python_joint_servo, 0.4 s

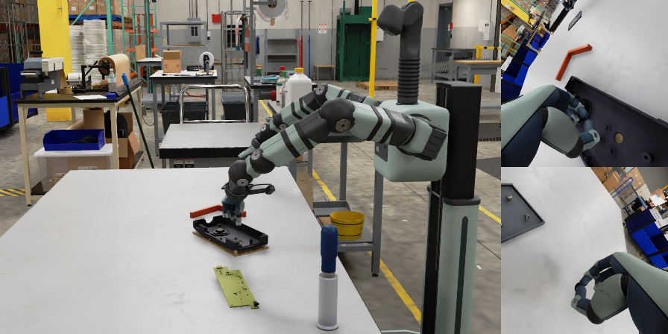R joints 123 59 3 62 5 -19 -48, 524 -615 27, 0 0 -100, 96 -26 0, 0, tips 14 32 90, 16 46 91, 6 38 52, -9 36 47. L joints 113 23 22 70 -10 -42 -80, 595 167 53, 0 0 -100, -26 97 0, 1, tips 15 -30 90, 15 -50 91, 6 -36 62, -9 -34 55. Torso joints 631. Base. Camera 651 1814 589, -6 -97 -22, -100 6 -1
right.servo_j([2.144, 1.023, 0.047, 1.080, 0.084, -0.323, -0.842])
right.gripper.move(0.000)
right.move_thumb(0.014, 0.032, 0.090)
right.move_index(0.016, 0.046, 0.091)
right.move_middle(0.006, 0.038, 0.052)
right.move_ring(-0.009, 0.036, 0.047)
left.servo_j([1.978, 0.402, 0.386, 1.225, -0.182, -0.735, -1.402])
left.gripper.move(0.001)
left.move_thumb(0.015, -0.030, 0.090)
left.move_index(0.015, -0.050, 0.091)
left.move_middle(0.006, -0.036, 0.062)
left.move_ring(-0.009, -0.034, 0.055)
torso.move(0.631)
base.move(0.000, 0.000, 0.000)

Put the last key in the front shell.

right.servo_j([2.169, 1.024, 0.035, 1.091, 0.091, -0.323, -0.847])
right.move_thumb(0.016, 0.037, 0.087)
right.move_index(0.017, 0.040, 0.087)
right.move_ring(-0.009, 0.035, 0.048)
left.servo_j([1.994, 0.403, 0.386, 1.231, -0.179, -0.742, -1.396])
left.gripper.move(0.000)
left.move_thumb(0.015, -0.029, 0.091)
